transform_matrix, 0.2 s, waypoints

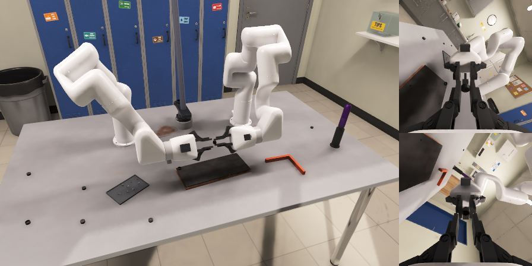R 430 -23 160, 0 100 0, -57 0 82, 24. L 428 43 160, -1 -100 0, -57 0 82, 16. Camera 1318 -363 816, -80 28 -54, 32 95 2
right matrix: -0.821 -0.571 -0.002 0.430 -0.001 -0.001 1.000 -0.023 -0.571 0.821 0.000 0.160; gripper: 0.024
left matrix: 0.819 -0.574 -0.007 0.428 -0.009 0.000 -1.000 0.043 0.574 0.819 -0.005 0.160; gripper: 0.016

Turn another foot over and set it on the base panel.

right matrix: -0.816 -0.579 -0.003 0.429 -0.008 0.006 1.000 -0.022 -0.579 0.816 -0.009 0.160
left matrix: 0.820 -0.572 -0.005 0.428 -0.007 0.000 -1.000 0.039 0.572 0.820 -0.004 0.159; gripper: 0.010
